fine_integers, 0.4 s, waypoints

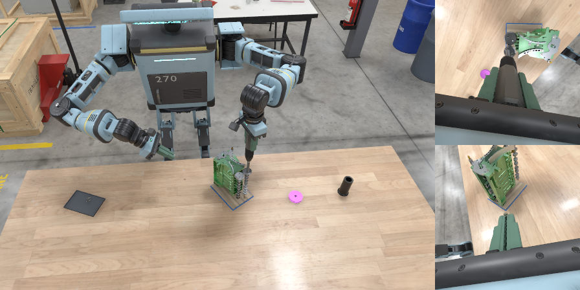R 455 -37 226, 13 78 -61, 98 -17 -1, 2. L 541 260 354, 1 0 -100, -94 -35 -1, 31. Base. Camera 1338 77 1191, -69 6 -72, 9 100 0
45550,-3728,22634,-18446,-15414,-8960,165,54122,26045,35405,-25738,17940,-59,3067,0,0,0

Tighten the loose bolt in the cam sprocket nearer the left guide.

45611,-3708,22600,-18450,-15412,-8948,0,54155,26044,34805,-25772,17965,-45,0,-14,-3,-1
